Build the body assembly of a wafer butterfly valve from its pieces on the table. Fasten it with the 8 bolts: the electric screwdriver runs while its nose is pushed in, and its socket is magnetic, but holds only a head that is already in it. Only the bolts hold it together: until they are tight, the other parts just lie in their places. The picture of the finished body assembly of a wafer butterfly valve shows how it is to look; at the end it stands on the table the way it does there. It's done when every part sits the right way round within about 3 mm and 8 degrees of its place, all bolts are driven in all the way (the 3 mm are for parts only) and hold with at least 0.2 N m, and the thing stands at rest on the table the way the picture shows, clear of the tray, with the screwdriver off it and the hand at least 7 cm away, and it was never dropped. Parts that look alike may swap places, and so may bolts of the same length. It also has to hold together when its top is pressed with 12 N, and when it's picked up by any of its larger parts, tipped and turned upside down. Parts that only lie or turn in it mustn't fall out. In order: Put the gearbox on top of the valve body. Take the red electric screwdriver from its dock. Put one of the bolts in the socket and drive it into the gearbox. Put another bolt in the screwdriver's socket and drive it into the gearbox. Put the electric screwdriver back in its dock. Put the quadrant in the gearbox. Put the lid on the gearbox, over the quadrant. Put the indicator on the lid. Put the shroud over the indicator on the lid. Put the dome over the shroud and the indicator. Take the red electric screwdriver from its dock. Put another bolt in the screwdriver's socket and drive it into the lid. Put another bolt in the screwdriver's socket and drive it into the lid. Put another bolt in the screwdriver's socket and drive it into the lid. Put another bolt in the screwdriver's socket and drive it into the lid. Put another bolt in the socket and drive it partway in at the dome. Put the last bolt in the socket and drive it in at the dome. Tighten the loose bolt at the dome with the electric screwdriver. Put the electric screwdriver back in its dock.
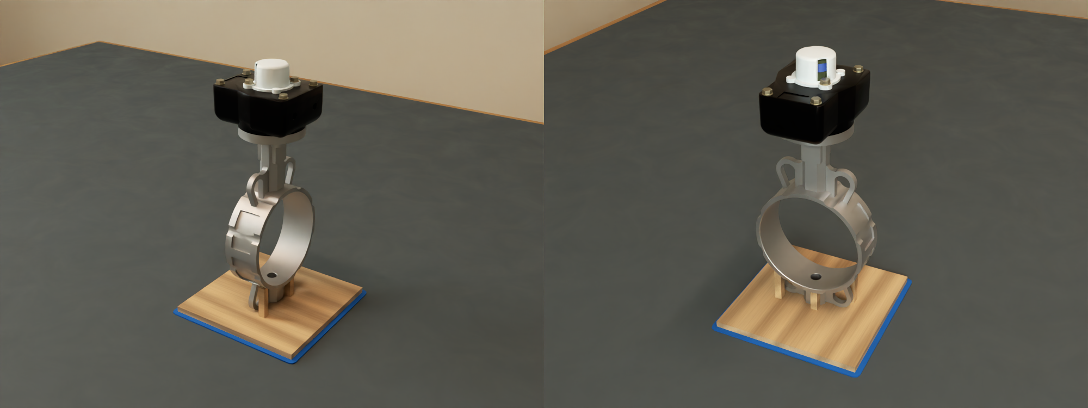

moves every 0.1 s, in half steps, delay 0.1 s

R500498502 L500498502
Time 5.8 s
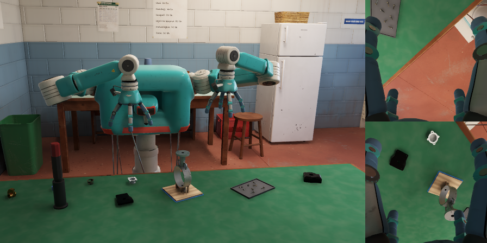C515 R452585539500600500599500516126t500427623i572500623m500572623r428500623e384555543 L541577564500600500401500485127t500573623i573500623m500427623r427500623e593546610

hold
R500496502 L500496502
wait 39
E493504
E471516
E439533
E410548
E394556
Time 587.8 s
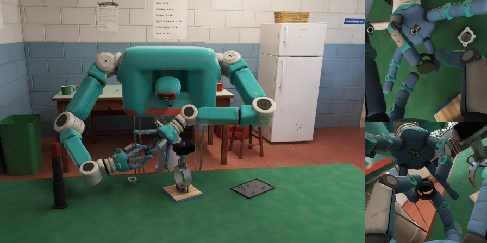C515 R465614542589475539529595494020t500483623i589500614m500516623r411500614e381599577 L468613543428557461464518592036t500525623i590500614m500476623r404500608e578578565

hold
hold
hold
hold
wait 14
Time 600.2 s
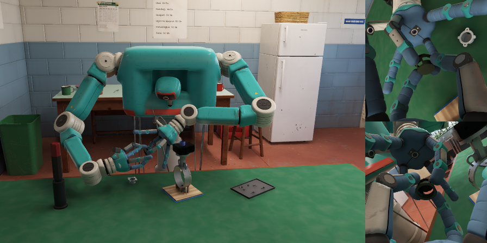C515 R465614542589475539529595494027t500480623i589500614m500519623r411500614e381599577 L467613543428557461464518592020t500516623i590500614m500484623r410500614e578578565

Ri505500496m500504500
Ri504500496r495500496
Ri503500497
Rr498500498
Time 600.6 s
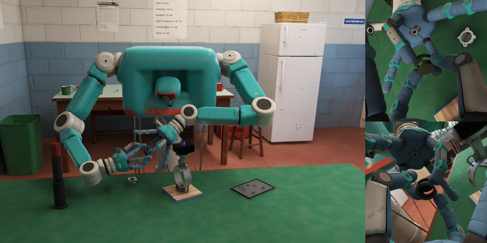C515 R465614542589475539529595494035t500476623i594500610m500524623r406500610e381599577 L467613543428557461464518592020t500516623i590500614m500484623r410500614e578578565

Ri502500499
hold
hold
hold
hold
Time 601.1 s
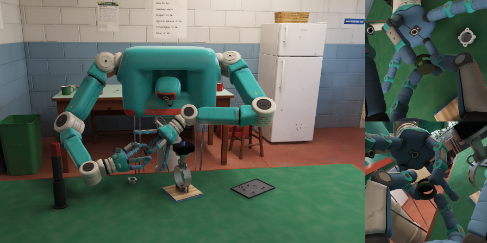C515 R465614542589475539529595494035t500476623i596500608m500524623r404500609e381599577 L467613543428557461464518592020t500516623i590500614m500484623r410500614e578578565

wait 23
Lt500497499
hold
hold
Lt500498499m500503499
hold
hold
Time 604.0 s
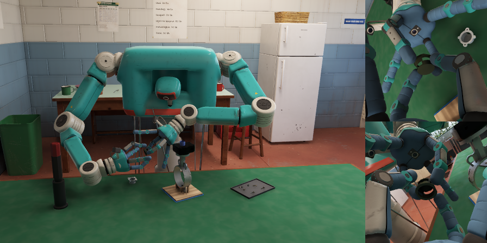C515 R465614542589475539529595494035t500476623i596500609m500524623r404500609e381599577 L467613543428557461464518592020t500516623i590500614m500483623r410500614e578578565

hold
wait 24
R498498500 L500494500502498498500
R487500494e503504504 L510478498509494492500
R476502488e505508505 L520460497516490487500
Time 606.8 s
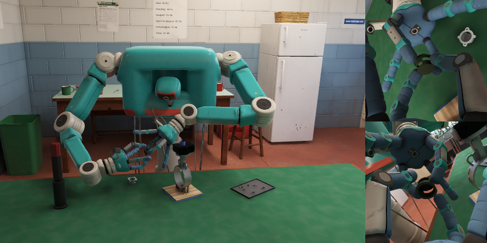C515 R464614541589475539529595494035t500476623i596500609m500524623r404500609e381599577 L468613543429558461463517591020t500516623i590500614m500483623r410500614e578578565

R467506486e505508507 L529448491521486482500
R463506484e507506505 L530444489525484479500
R465504486 L532440488525484479500
R472502491 L532442488525484479500
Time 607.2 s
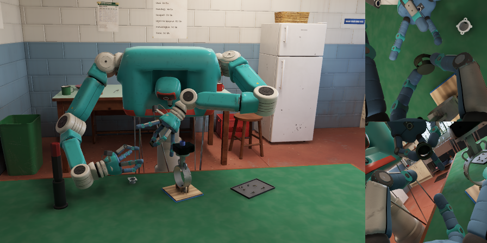C515 R456616538589475539529595494035t500476623i596500609m500524623r404500609e382600578 L475601541443575465454506589020t500516623i590500614m500483623r411500614e578561556

R483500495 L534446486524484477500
L534450484524484477500
L532458486525484479500
L534466488525484479500
